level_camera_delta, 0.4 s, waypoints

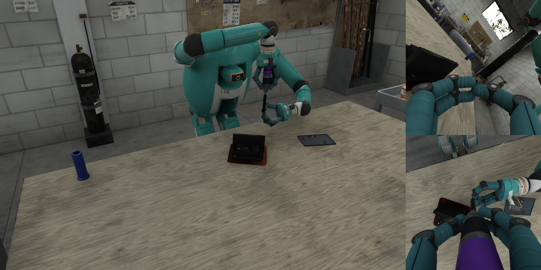R 262 395 1180, 2 100 4, 98 -3 21, 21, tips 0 -20 145, 12 16 146, -12 20 145. L 261 540 1184, -93 -3 -38, -24 -73 64, 0, tips 0 6 128, 12 -5 130, -12 -4 129. Base. Camera 664, -1 47 88, 100 3 0

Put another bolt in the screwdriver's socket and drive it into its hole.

R500499500500500500485t500528487i500480491m500474488 L498497499t500499499i500502498m500500499 B500500500
